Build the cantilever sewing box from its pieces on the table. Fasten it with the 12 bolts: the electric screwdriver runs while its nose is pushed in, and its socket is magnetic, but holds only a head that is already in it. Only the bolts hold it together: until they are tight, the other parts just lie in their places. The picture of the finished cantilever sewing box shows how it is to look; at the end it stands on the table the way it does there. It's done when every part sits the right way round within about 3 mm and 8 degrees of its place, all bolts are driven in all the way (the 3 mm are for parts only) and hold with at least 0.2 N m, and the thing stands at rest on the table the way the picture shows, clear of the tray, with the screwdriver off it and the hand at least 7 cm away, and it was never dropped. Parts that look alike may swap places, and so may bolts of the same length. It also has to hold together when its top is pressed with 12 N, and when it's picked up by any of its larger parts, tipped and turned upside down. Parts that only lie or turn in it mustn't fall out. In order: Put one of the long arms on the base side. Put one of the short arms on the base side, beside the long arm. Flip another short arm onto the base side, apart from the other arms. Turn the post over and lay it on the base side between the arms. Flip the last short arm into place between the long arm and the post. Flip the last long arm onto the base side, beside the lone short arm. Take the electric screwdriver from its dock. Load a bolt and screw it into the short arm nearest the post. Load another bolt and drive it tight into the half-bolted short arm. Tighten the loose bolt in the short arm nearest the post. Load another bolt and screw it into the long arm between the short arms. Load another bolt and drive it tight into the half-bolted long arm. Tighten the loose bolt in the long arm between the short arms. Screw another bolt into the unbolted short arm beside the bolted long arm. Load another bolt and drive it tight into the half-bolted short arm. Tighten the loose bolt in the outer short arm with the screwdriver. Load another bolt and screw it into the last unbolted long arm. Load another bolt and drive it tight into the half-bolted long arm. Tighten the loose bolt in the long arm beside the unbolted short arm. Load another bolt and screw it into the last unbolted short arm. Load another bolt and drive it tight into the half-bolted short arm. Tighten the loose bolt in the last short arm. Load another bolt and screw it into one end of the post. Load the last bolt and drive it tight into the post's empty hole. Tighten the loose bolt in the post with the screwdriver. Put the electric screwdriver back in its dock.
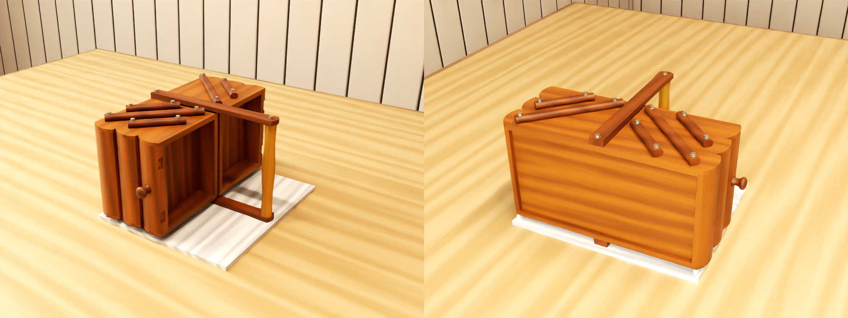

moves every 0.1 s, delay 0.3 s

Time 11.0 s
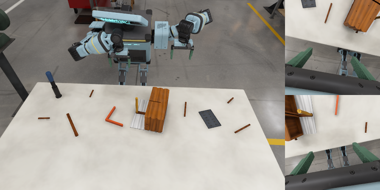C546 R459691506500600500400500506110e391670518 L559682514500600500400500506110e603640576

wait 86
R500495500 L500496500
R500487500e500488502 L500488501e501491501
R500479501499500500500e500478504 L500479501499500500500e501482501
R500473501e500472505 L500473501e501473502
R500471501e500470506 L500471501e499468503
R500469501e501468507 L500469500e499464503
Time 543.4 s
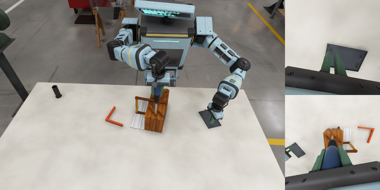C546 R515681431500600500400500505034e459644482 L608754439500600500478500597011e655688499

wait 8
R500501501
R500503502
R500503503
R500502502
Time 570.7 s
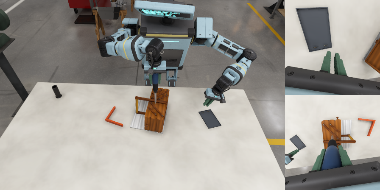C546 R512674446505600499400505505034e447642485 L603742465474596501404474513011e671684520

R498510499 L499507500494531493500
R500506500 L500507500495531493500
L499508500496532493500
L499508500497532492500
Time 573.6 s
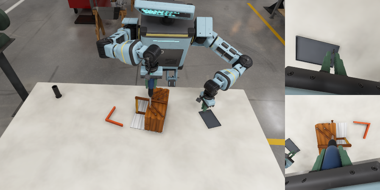C546 R507681444500600499400500505034e444644486 L602754464500600500473500596011e663690510

R500501500
hold
R500501500
hold
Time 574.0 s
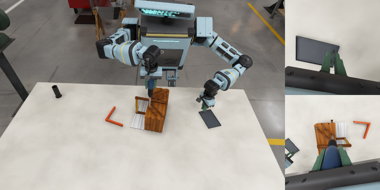C546 R507682445500600499400500505034e443645486 L602754464500600500473500596011e663690510

R500501501
hold
R500501500
hold
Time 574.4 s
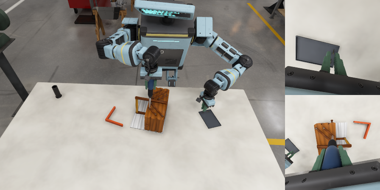C546 R507683445500600499400500505034e443645486 L602754464500600500473500596011e663690510

R500501500
R501501501
R501502501
R501501501e499497501
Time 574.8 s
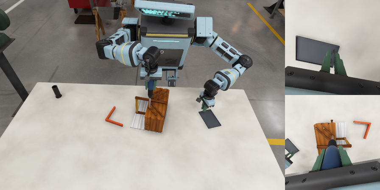C546 R507684445500600499400500505034e443645486 L602754464500600500473500596011e663690510

R500501501 Le501497499
R500500501 L500500500
R500500500
R500501500
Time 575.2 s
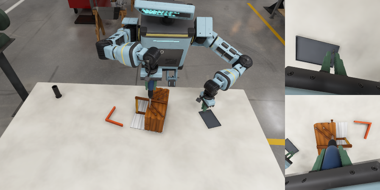C546 R507685445500600500400500505034e443645486 L602754464500600500473500596011e663690510

R500500500
hold
hold
hold
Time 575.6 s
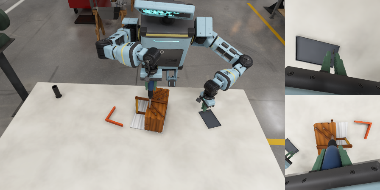C546 R507686445500600499400500505034e443645486 L602754464500600500473500596011e663689510

hold
hold
hold
hold
